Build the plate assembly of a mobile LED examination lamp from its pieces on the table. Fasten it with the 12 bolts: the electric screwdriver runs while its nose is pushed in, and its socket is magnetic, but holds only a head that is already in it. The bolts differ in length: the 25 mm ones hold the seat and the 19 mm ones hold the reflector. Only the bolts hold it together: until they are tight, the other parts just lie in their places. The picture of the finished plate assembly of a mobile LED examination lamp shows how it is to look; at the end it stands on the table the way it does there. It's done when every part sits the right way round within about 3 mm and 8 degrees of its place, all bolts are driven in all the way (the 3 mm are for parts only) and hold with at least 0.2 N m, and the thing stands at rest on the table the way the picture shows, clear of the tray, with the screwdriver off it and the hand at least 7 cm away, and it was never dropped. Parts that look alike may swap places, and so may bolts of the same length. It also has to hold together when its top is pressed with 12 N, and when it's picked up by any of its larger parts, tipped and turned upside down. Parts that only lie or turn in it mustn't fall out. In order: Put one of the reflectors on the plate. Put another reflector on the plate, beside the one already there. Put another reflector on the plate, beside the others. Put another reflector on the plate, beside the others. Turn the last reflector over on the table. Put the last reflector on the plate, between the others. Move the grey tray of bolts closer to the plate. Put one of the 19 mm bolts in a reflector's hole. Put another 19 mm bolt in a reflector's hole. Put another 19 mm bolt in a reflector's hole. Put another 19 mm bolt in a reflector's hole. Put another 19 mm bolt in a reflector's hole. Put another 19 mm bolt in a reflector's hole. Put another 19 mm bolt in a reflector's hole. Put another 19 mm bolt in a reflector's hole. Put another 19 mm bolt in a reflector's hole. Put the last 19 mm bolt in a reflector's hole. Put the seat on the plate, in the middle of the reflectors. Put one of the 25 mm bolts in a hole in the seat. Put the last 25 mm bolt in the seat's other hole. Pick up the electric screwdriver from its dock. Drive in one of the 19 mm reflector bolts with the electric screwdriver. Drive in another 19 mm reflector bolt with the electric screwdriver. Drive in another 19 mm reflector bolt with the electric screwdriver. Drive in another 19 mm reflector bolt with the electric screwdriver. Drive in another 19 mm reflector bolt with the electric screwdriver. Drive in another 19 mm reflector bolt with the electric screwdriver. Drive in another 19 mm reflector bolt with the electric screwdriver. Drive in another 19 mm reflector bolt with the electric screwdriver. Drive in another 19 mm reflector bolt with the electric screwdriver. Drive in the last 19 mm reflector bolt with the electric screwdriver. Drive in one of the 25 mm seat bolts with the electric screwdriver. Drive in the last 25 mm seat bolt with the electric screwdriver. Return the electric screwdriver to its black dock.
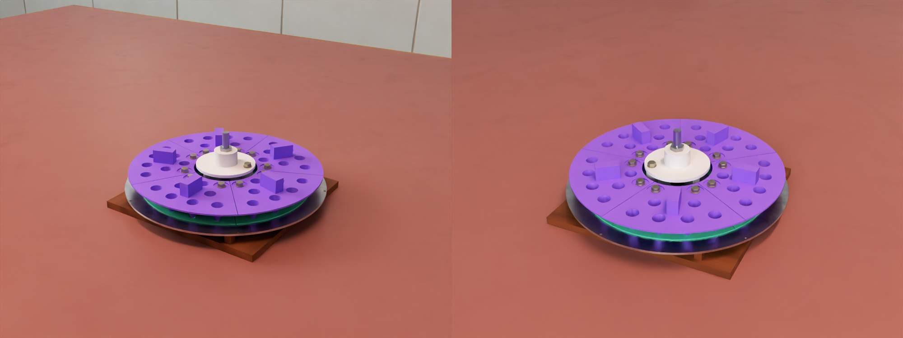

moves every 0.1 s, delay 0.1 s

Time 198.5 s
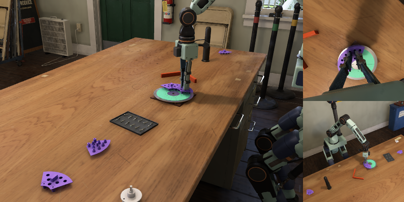C525 R535610540502600501535500406015e599482536

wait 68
R500499500
R500496500
R500492500
R501486501
R501480504
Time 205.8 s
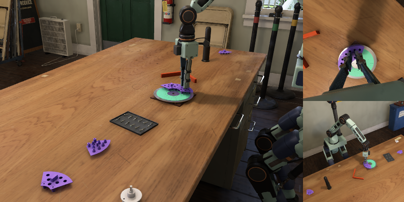C525 R535607540502600501535500406015e601480536

R501474510500502500500
R502470518500504500500
R502468526500506500500
R502467532500508500500
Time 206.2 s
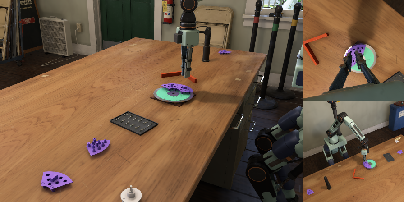C525 R536594547502600501530500405015e607475539

R502466537500509500500
R502466539500509499500
R501465539500509499500
R502466539500509500500
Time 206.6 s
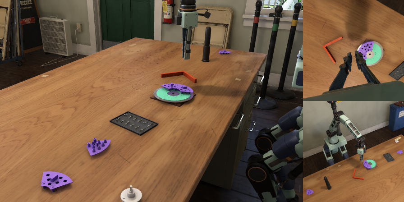C525 R537577566502600500515500401015e612471544

R504467540501510500500
R506468541501511500500
R506470542500511500500
R507472543500511500500
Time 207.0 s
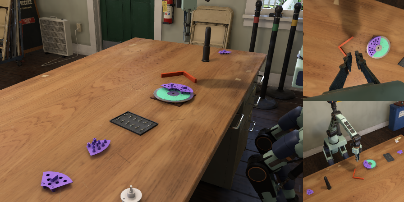C525 R539565582502600500500500400015e616469549

R508473545500511500500
R509473547500511500506
R511476547501512500500
R512480547501513499500
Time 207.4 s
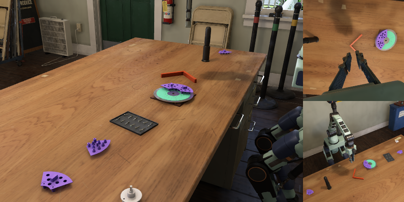C525 R543553602501600500483501401021e616471556

R514485546500513500500
R516490547500513500500
R519495548501514500500
R519500549501515500500
